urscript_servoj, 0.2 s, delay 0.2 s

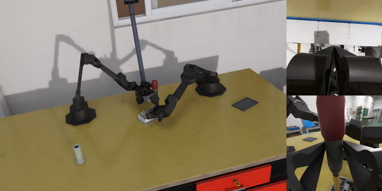R joints 86 17 122 47 -59 151, 217 25 169, 67 74 0, 74 -67 1, 31. L joints 50 57 55 58 95 -118, 251 -30 39, -83 -33 -46, 36 -93 1, 0. Camera 1875 -343 1095, -86 15 -49, 23 97 -10
servoj([1.5096, 0.3045, 2.1212, 0.8118, -1.0273, 2.6342]) # right
rq_move(135) # right
servoj([0.8781, 0.9927, 0.9522, 1.0130, 1.6596, -2.0574]) # left
rq_move(255) # left

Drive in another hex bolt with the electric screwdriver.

servoj([1.5095, 0.3096, 2.1214, 0.8104, -1.0305, 2.6381]) # right
rq_move(175) # right
